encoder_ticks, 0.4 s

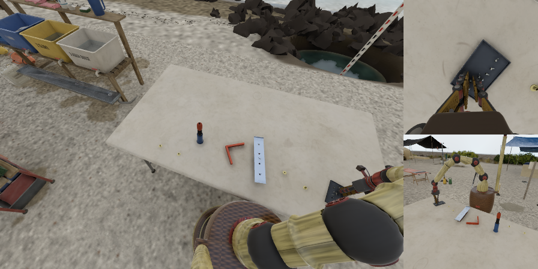R joints 60 35 36 70 0 39 107, 351 -563 28, 0 1 -100, -22 97 1, 10. Torso joints 217. Base. Camera 44 195 935, 52 9 -85, 16 -99 0
2734,2446,2457,2849,2046,2490,3262,10,217,0,0,2048

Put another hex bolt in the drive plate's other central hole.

2735,2454,2459,2845,2045,2486,3253,10,217,0,0,2048
